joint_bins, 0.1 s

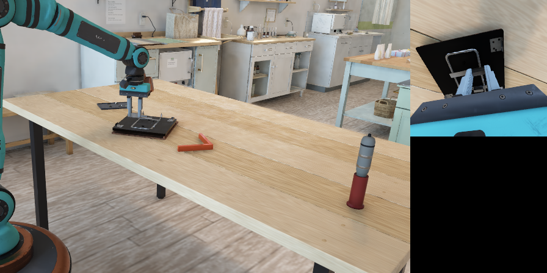R joints 0 2 112 0 66 -35, 649 5 831, 1 0 -100, -58 81 -1, 27. Base. Camera -365 -1248 1297, 72 62 -32, 67 -74 7

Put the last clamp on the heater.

129 128 130 128 126 127 0 128 128 128
